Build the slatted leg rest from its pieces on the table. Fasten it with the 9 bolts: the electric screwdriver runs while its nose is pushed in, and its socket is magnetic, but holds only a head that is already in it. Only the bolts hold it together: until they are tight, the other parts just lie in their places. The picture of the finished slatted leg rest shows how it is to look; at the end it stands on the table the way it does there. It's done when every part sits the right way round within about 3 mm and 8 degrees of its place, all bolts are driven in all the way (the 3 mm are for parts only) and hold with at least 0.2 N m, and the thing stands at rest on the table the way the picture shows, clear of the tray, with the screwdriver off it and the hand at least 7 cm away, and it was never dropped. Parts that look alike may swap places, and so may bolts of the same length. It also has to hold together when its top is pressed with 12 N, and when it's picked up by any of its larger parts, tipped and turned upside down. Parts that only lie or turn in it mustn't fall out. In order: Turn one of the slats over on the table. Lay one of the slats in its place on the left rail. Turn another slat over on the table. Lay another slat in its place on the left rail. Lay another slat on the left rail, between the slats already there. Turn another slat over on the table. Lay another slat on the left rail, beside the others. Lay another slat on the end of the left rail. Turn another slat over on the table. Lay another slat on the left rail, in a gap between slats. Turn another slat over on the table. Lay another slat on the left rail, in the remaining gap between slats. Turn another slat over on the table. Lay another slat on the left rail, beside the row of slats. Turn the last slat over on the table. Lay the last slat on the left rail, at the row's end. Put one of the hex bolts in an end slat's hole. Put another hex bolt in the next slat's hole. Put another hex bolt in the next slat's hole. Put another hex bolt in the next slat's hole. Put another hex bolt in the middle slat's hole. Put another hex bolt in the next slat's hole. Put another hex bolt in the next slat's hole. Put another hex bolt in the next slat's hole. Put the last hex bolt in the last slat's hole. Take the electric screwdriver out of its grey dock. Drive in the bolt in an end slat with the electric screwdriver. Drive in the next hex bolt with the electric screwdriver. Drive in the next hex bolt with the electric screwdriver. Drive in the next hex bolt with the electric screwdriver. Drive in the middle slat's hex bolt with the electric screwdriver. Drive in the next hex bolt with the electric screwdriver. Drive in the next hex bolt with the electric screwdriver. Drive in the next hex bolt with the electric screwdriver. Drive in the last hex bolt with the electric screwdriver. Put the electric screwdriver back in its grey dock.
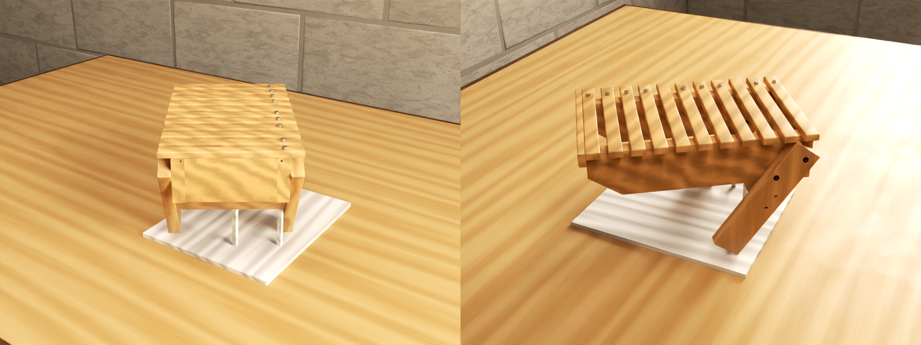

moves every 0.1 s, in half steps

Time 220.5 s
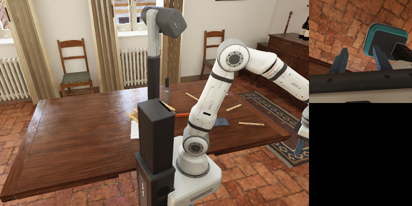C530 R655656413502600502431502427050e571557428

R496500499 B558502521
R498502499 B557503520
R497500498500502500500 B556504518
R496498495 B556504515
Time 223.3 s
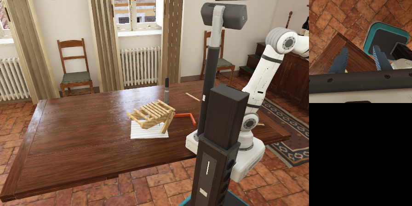C530 R721656491501600503457503410050e638556478

R493500532500492500500 B511506589
R490500525500494500500 B511506595
R490500522500494500500 B512508599
R488500521502494501500 B512509604
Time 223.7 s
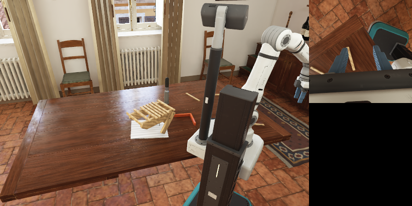C530 R714656523501600502482502402050e637556487

R488500518502496501500 B513510607
R489500512500498500500 B515512605
R492500509 B515511603
B513511602
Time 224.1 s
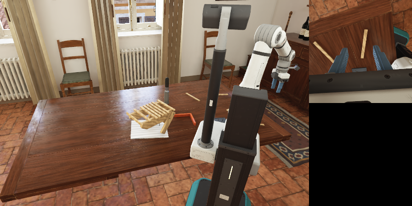C530 R697656555500600502511502401050e634556498

R503498492 B515515597
R498502499500502500500 B514515591
R508502491500504500500 B510512587
R520496477502506501500 B512517579
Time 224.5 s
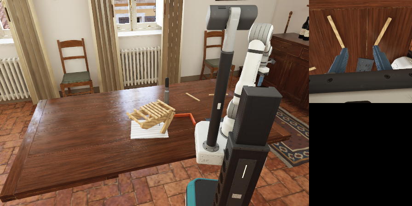C530 R676656577499600503535503407050e629556508

R509500494500506500500 B511519570
R513502492498506499500 B508515563
R532498478502506501500 B507517560
R516500491500508500500 B506520550
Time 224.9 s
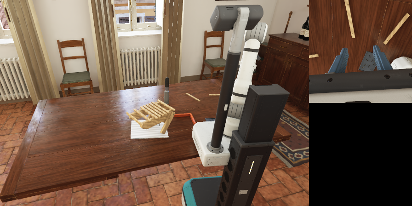C530 R659656591498600503549504413050e623556515

R511502495 B502518547
R523498487500504500500 B501520546
R512500493500504500500 B501522537
R508502496500506500500 B500521532
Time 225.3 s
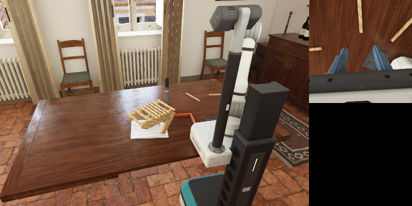C530 R649656598498600502556503417050e620556518

R522498488500506500500 B499522525
R523498491500506500500 B499523516
R522500493500506500500
R526500491500506500500
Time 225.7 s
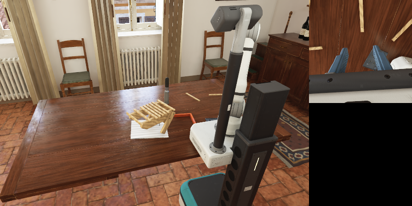C530 R649656598498600502555503417050e620556519

R518498491500506500500
R509500497
R506500499
R504500498
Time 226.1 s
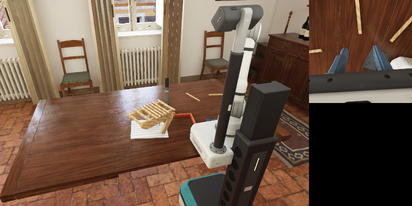C530 R652656596498600502553503415050e620556518

hold
hold
hold
hold
B500500500
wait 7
